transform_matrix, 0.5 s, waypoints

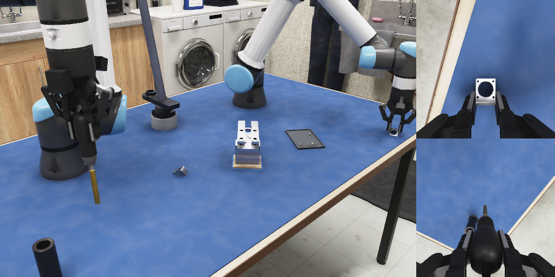R 493 -513 311, 1 1 -100, 84 54 1, 35. L 635 571 28, 0 0 -100, -93 -37 0, 25. Camera 1119 -760 592, -68 59 -44, 67 75 -1
right matrix: -0.543 0.840 0.009 0.493 0.840 0.543 0.006 -0.513 0.000 0.011 -1.000 0.311; gripper: 0.035
left matrix: 0.371 -0.929 0.001 0.635 -0.929 -0.371 0.000 0.571 0.001 0.000 -1.000 0.028; gripper: 0.025

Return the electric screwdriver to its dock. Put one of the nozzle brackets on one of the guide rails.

right matrix: -0.503 0.864 0.014 0.501 0.864 0.503 0.005 -0.630 -0.003 0.014 -1.000 0.303; gripper: 0.025
left matrix: 0.371 -0.929 0.001 0.635 -0.929 -0.371 0.000 0.571 0.000 -0.001 -1.000 0.028; gripper: 0.000
